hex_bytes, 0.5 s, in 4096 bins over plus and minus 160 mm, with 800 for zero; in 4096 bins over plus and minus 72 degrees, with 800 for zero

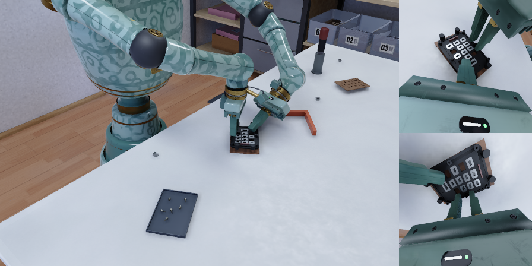R 110 647 991, 0 100 -2, -28 -2 -96, 19. L 174 656 1017, -64 58 -50, -62 0 79, 0. Base. Camera 1446, 0 55 83, 100 0 0

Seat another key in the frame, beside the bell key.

83A7F87C97B19EC8B7D3C803803803800800800FFF800800800
